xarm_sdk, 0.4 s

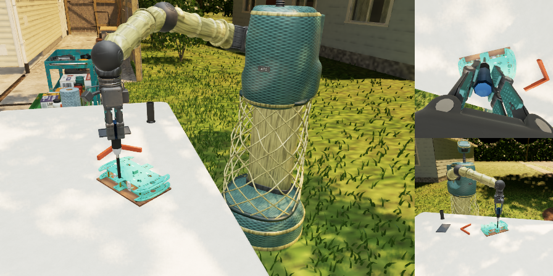R 1022 -191 219, -1 0 -100, -65 -76 0, 26. Base. Camera 1685 487 599, -81 -43 -40, -48 88 3
arm.set_servo_cartesian([1022.1, -190.9, 219.3, 180.0, 0.4, -40.6])
arm.set_gripper_position(196)
base.move(0.0, 0.0, 0.0)

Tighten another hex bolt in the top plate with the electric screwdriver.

arm.set_servo_cartesian([1021.8, -191.0, 214.9, 180.2, 0.3, -40.5])
arm.set_gripper_position(0)
